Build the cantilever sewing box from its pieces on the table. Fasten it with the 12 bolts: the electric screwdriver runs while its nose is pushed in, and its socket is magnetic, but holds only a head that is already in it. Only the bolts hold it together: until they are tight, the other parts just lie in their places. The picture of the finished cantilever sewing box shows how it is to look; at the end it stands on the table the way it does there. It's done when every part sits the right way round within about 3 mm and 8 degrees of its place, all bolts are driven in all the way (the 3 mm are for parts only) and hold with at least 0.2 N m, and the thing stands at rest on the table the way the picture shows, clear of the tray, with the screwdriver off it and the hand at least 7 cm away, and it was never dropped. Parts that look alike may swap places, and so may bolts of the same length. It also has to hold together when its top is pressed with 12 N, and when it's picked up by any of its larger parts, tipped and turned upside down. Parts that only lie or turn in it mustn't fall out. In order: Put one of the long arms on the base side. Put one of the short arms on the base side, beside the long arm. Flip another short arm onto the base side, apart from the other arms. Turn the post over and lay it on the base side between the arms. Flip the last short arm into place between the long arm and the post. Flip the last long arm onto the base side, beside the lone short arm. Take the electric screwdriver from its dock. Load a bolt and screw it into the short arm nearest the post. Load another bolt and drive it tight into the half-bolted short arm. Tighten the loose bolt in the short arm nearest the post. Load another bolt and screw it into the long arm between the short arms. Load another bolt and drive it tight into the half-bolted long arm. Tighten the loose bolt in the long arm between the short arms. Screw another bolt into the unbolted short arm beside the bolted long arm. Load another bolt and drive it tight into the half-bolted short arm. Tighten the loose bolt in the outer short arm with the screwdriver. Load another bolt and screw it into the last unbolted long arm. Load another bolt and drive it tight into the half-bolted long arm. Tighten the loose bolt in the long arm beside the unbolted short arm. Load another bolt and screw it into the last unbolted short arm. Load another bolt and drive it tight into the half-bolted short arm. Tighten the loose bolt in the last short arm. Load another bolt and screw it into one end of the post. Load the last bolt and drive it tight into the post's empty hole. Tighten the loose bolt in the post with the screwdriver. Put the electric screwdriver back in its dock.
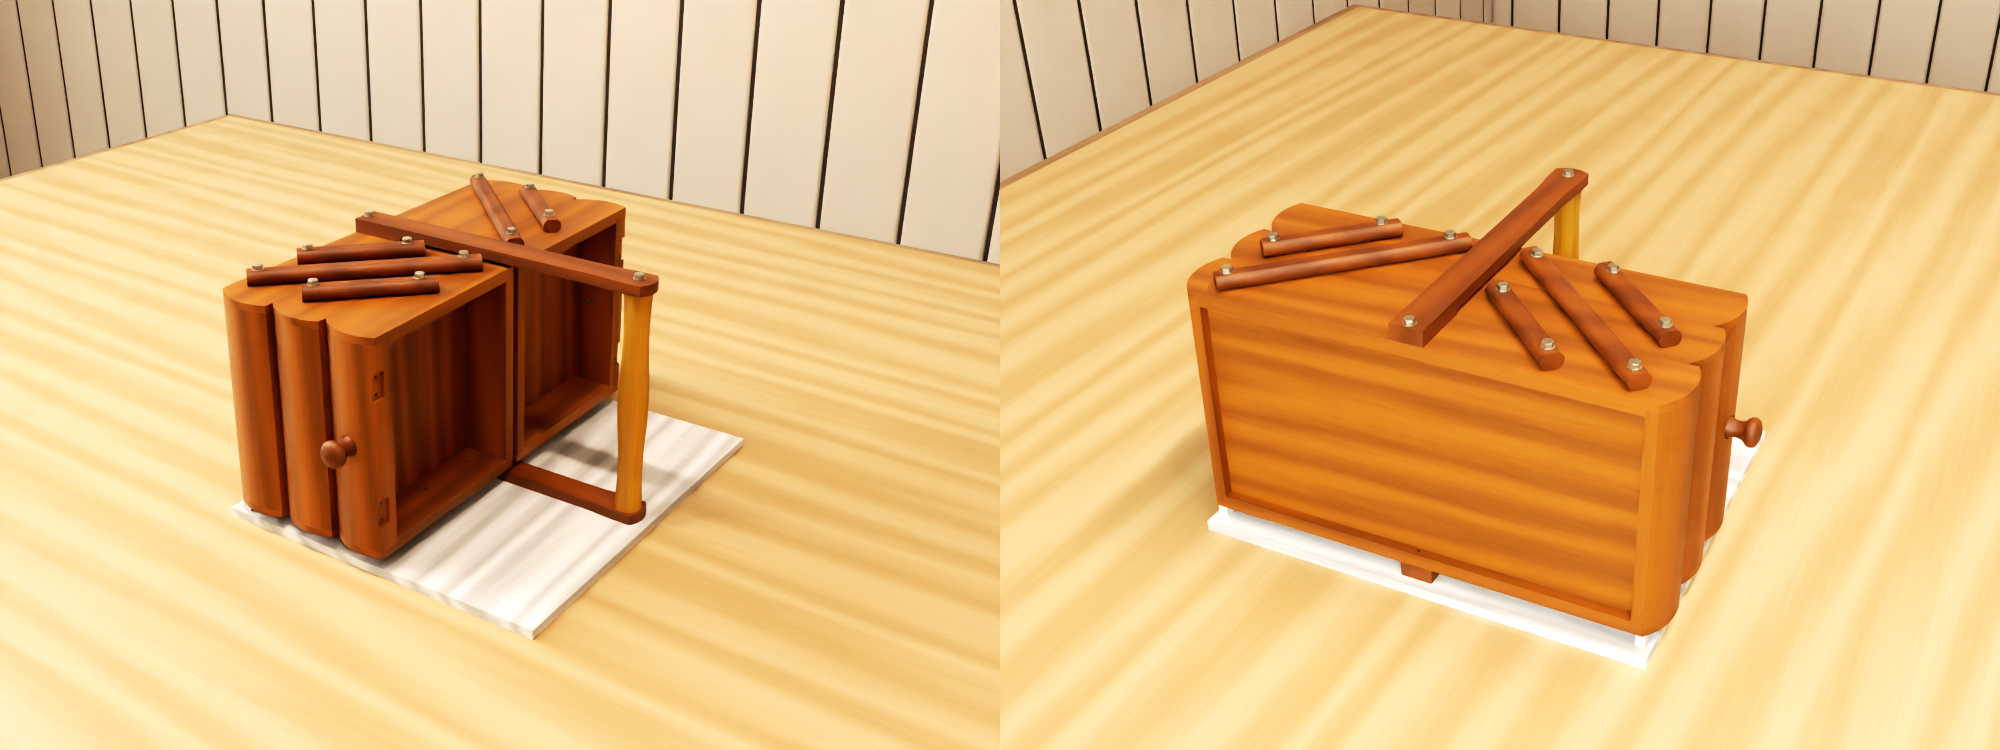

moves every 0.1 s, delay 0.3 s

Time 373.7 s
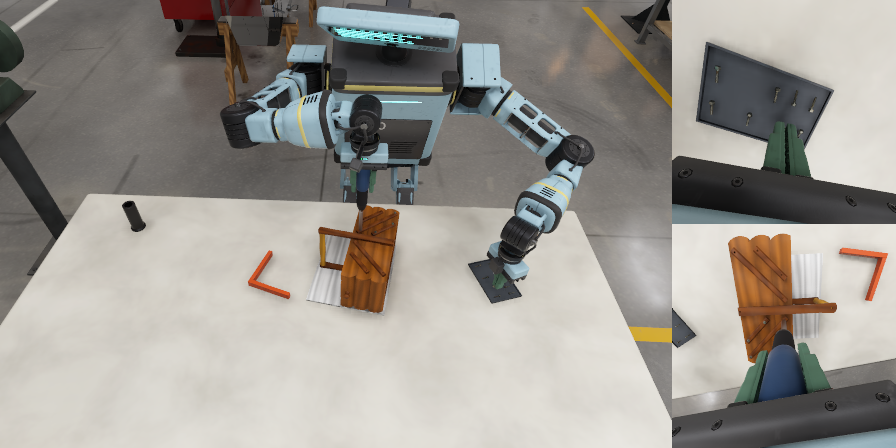C546 R513689468500600500400500505034e439652486 L612760444500600500537500407002e659690503

R500491500e499486502 Le501501499
R504486503e503482503
R510482507
R520490513
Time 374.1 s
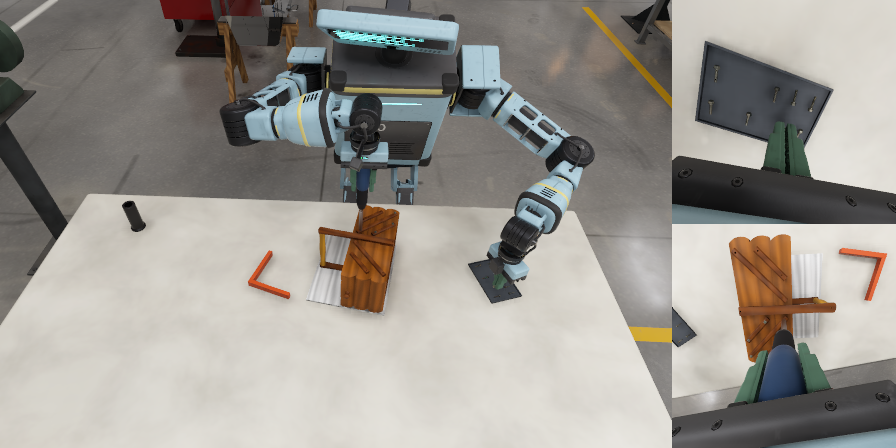C546 R513688468500600500400500505034e439650486 L612761444500600500537500407002e660691503

R530492518e524488494
R535492521 Le501503500
R534495521e530490494
R529499519
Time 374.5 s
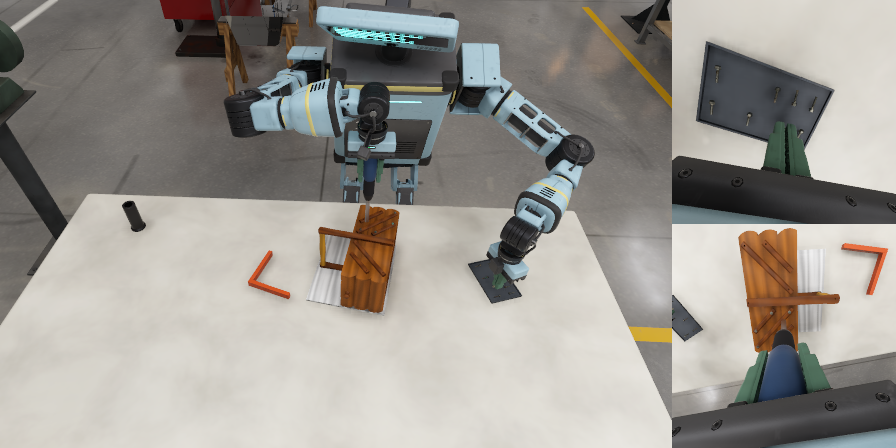C546 R519683472500600500400500505034e443644486 L612761444501600500537500407002e659690503

R525498515
R519505512
R515506509
R510508506
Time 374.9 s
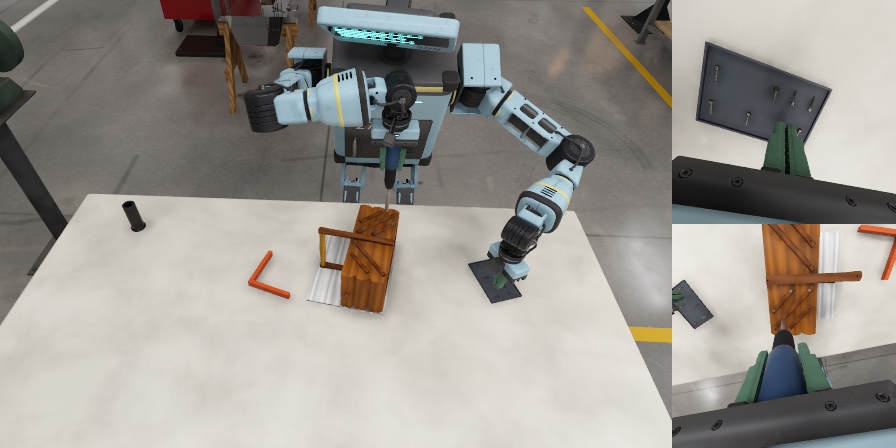C546 R532681480500600499400500505034e455639484 L612760444500600500537500407002e659690503

R505510503
R501507501
hold
hold
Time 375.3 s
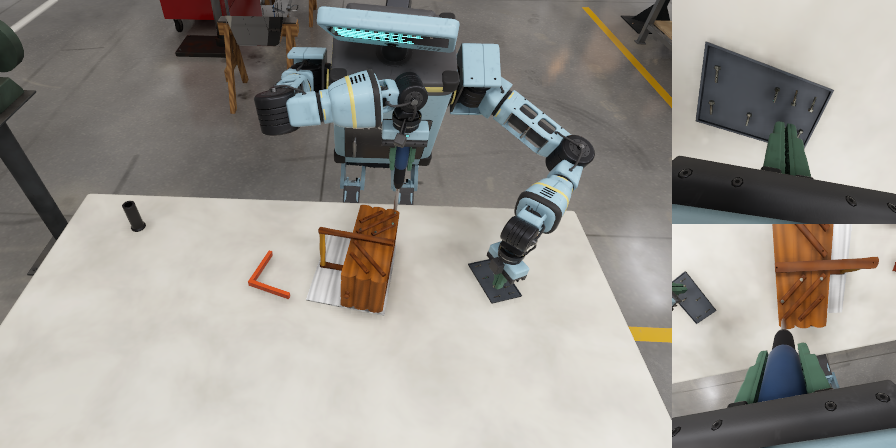C546 R538684484500600500400500505034e462640482 L612760444500600500537500407002e659690503

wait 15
R500500500
R500501500
R500501500
R500501500
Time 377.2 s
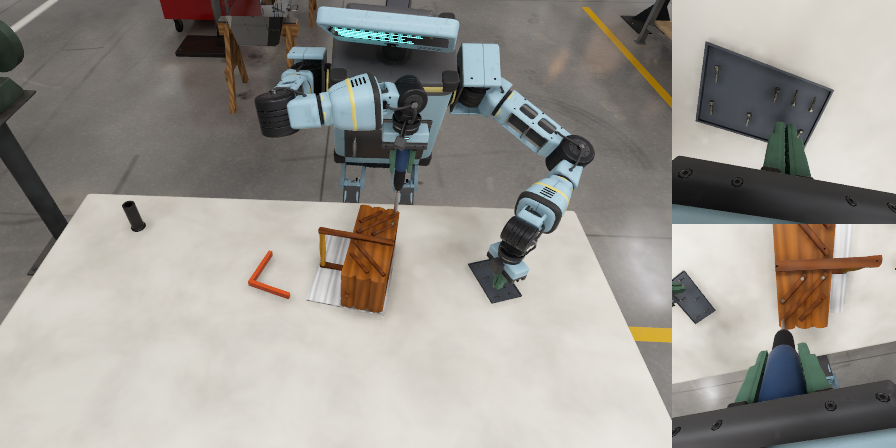C546 R538686484500600500400500505034e462641482 L612760444500600500537500407002e659690503

R500501500
R500502500
hold
R500501500
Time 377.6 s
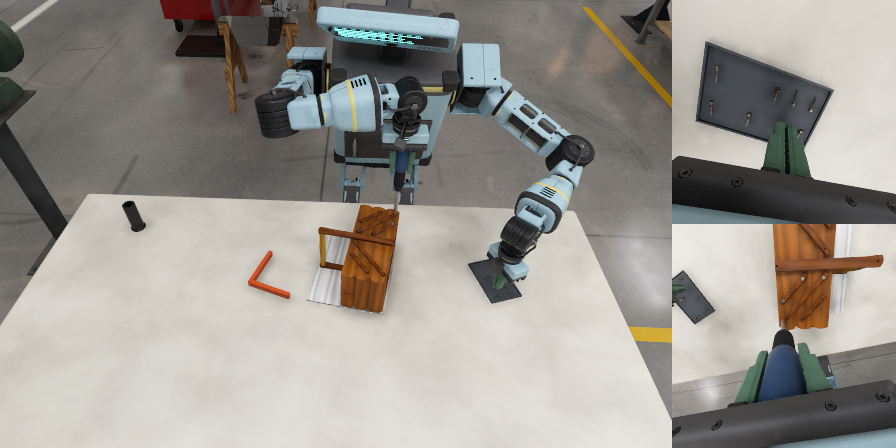C546 R538687484500600500400500505034e462642482 L612760444500600500537500407002e659690503

R500499500
hold
hold
hold
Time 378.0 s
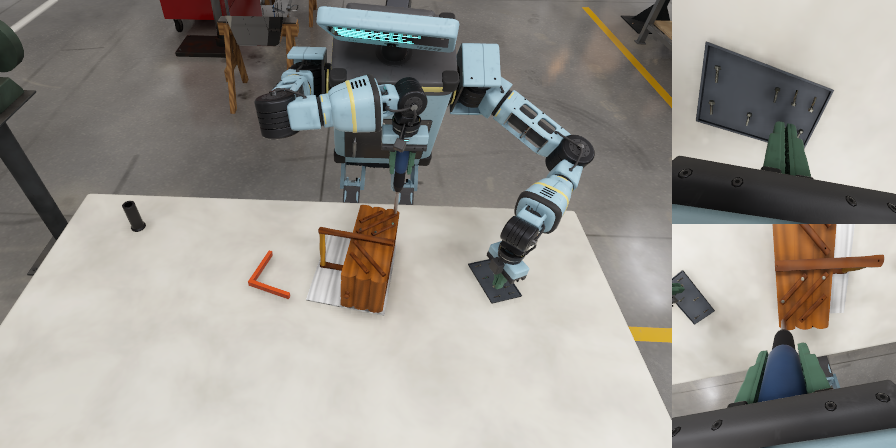C546 R538687484500600500400500505034e462642482 L612760444500600500537500407002e659690503

hold
hold
hold
hold
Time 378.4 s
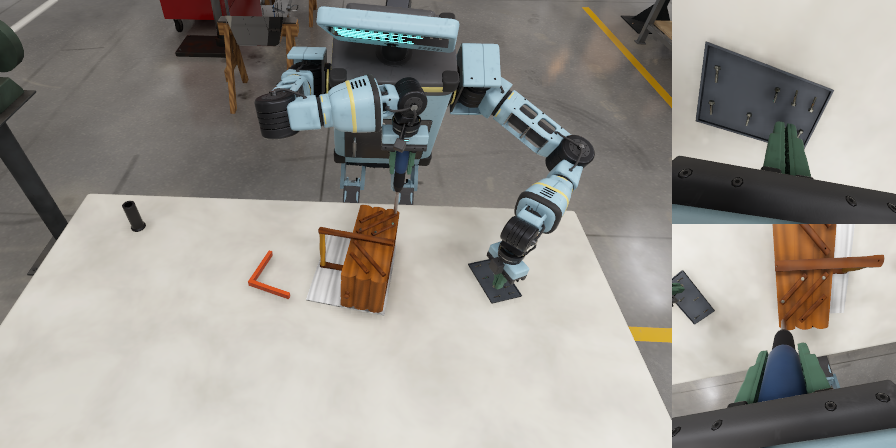C546 R538687484500600500400500505034e462642482 L612760444500600500537500407002e659690503

hold
R500501500
R500502500
R500503500
R500504500
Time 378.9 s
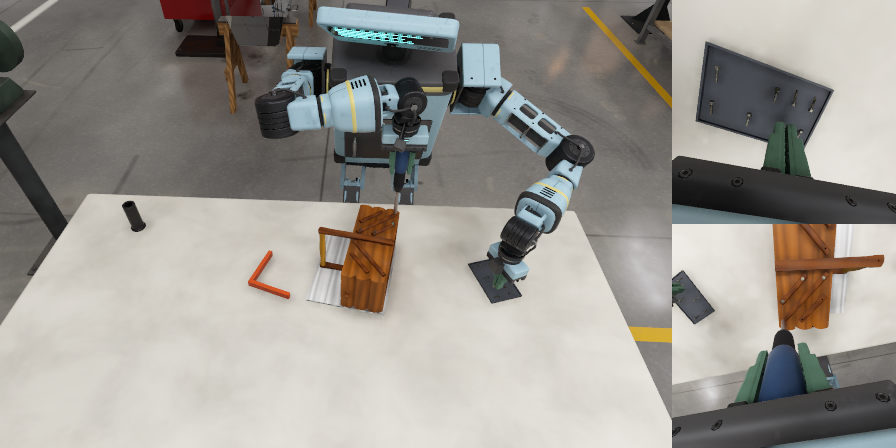C546 R538687484500600500400500505034e462642482 L612760444500600500537500407002e659690503

R500504500
hold
hold
hold
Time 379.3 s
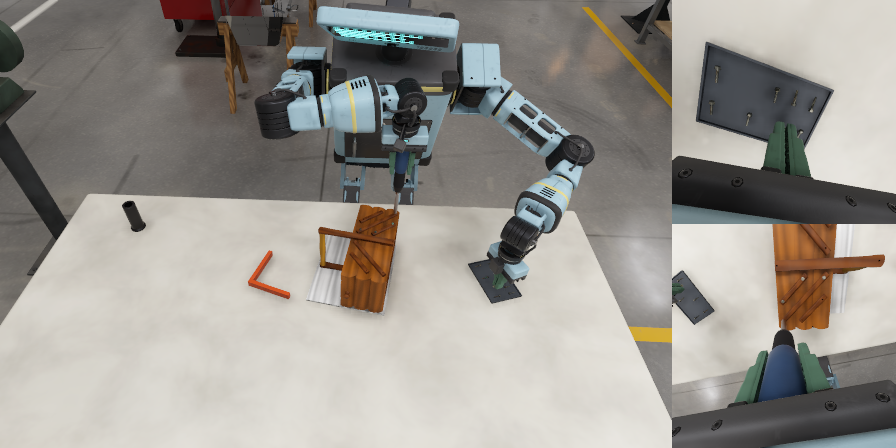C546 R538687484500600500400500505034e462642482 L612760444500600500537500407002e659690503

hold
hold
hold
hold
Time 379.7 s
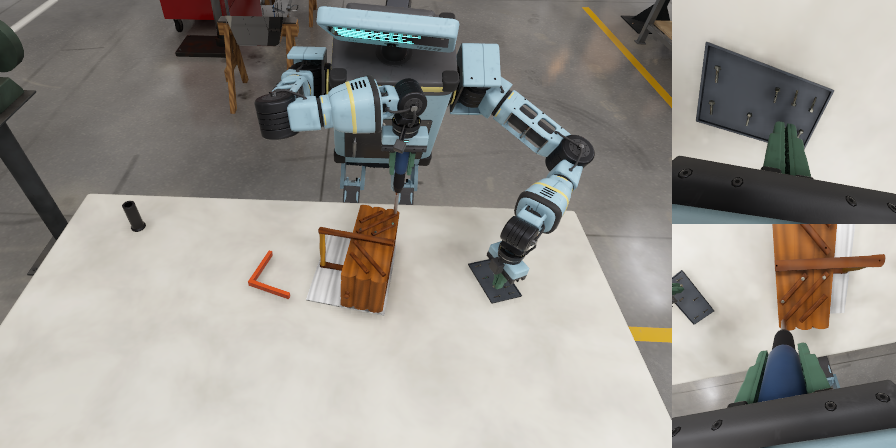C546 R538688484500600500400500505034e462642481 L612760444500600500537500407002e659690503

hold
hold
hold
R500503500
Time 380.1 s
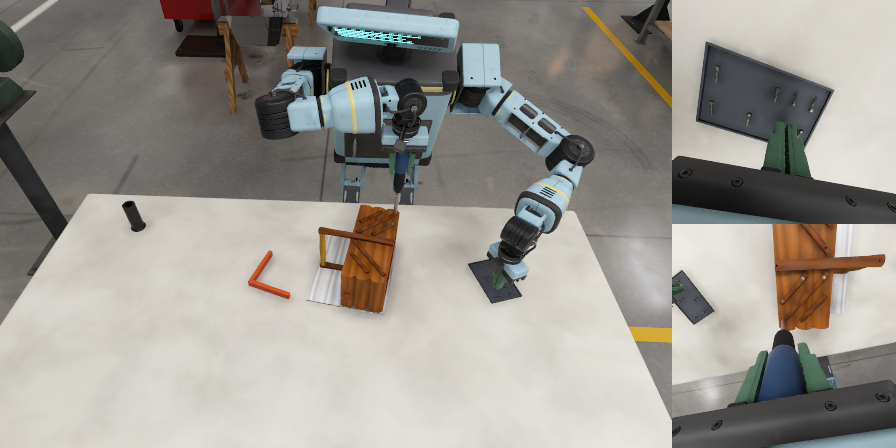C546 R538688484500600500400500505034e462642481 L612760444500600500537500407002e659690503

R500504500
R500505500
hold
R500504500
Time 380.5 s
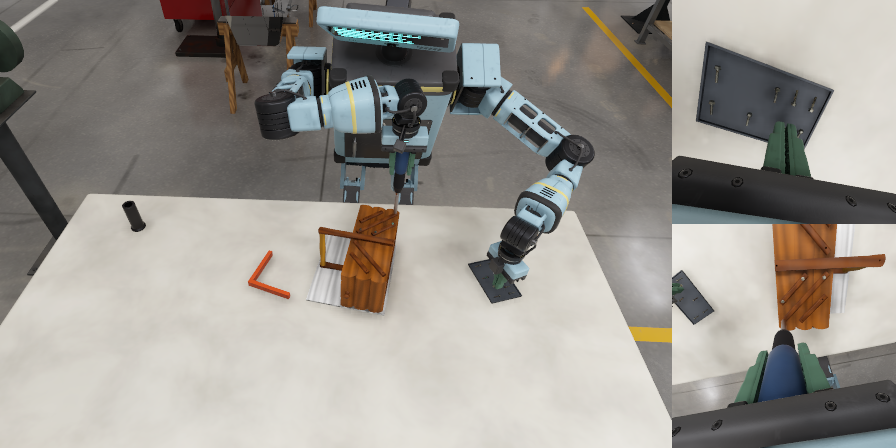C546 R538688484500600500400500505034e462642481 L612760444500600500537500407002e659690503

hold
hold
hold
R500504500
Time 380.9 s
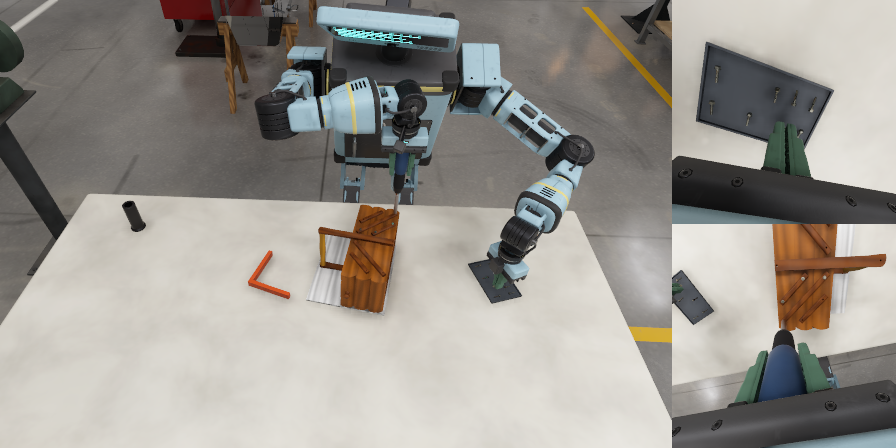C546 R538688484500600500400500505034e462643481 L612760444500600500537500407002e659690503

hold
hold
hold
hold
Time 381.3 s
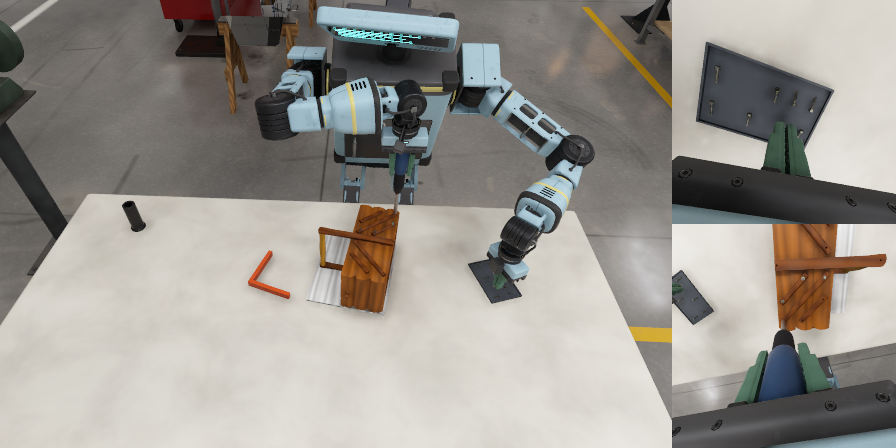C546 R538689484500600500400500505034e462643481 L612760444500600500537500407002e659690503

hold
hold
hold
R500504500
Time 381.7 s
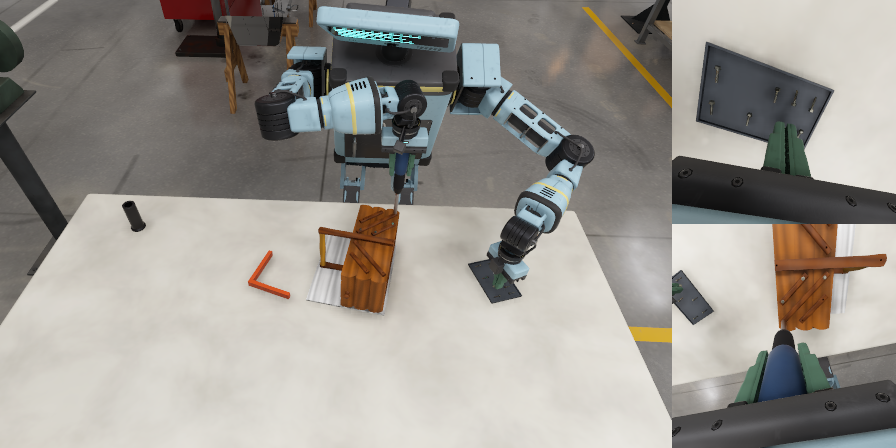C546 R538689484500600500400500505034e462643481 L612760444500600500537500407002e659690503

hold
hold
hold
hold
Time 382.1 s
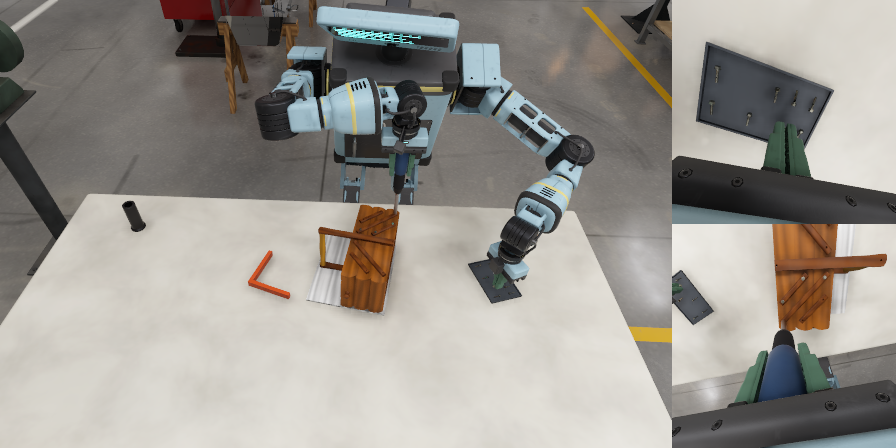C546 R538689484500600500400500505034e462643481 L612760444500600500537500407002e659690503

R500504500
hold
hold
hold
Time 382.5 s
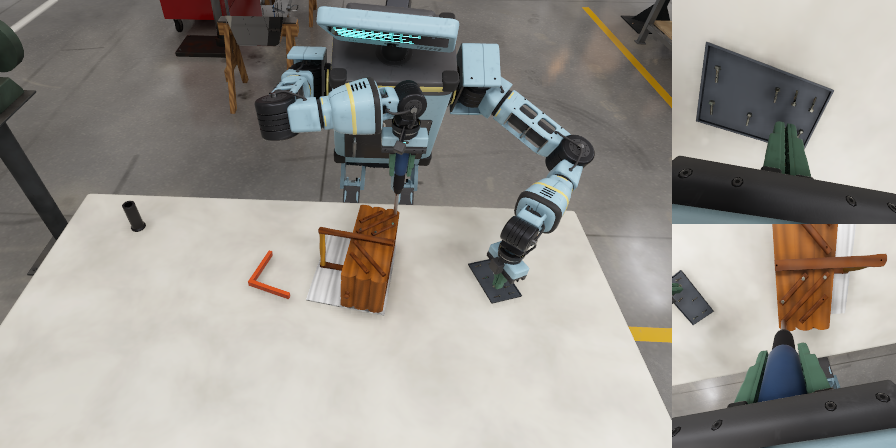C546 R538689484500600500400500505034e462643481 L612760444500600500537500407002e659690503

hold
hold
hold
hold
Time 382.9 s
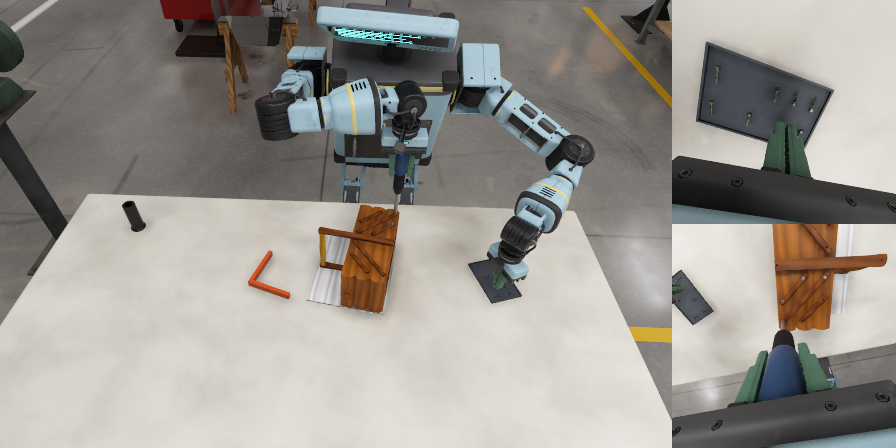C546 R538689484500600500400500505034e462643481 L612760444500600500537500407002e659690503

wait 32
R500503500 L500498500
R500500500 L500490502500501501500
R500497500 L499482505500502504500
R500494500 L498479511500505509500
R502491499 L497479515500509513500
R507487496500500499500 L497481515500510515500
R513491492499500496500 L497484515499509515500
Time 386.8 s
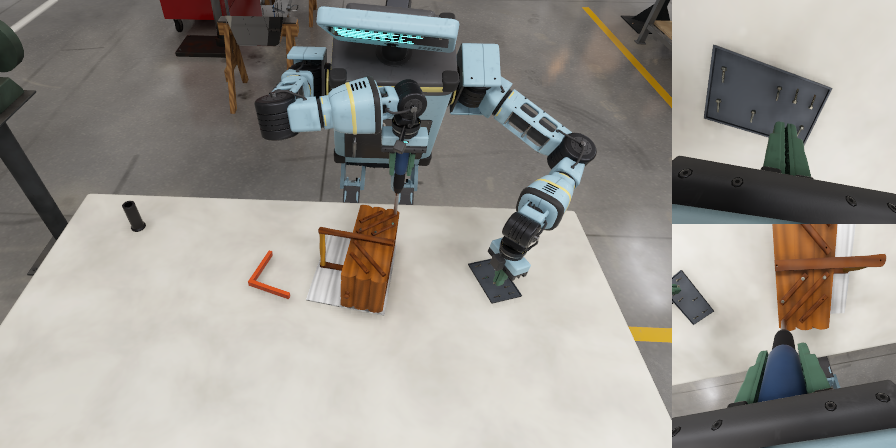C546 R538688484500600500400500505034e462643481 L611756445498600500535500406002e661688505

R520502488499500489500 L497486514499509515500
R525509486499500484500 L496487514499510515500
R524512486499500482500 L495486514498509515500
R522511488499500481500 L496485515497509515500
